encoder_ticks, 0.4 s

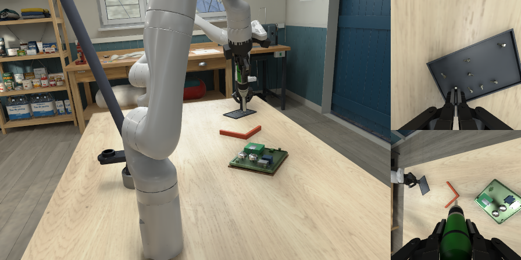R joints 32 18 -21 95 -3 41 -49, 387 111 1059, 17 44 -88, 4 -90 -44, 37. L joints -58 65 -56 79 56 65 77, 541 620 788, 0 0 -100, -99 -12 0, 2. Camera 71 -945 1265, 12 93 -34, 99 -16 -7
2409,2252,1804,3131,2010,2516,1491,37,1393,2791,1415,2952,2685,2785,2925,2

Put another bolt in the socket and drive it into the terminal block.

2406,2250,1803,3133,2008,2515,1495,28,1386,2775,1392,2945,2650,2818,2952,0
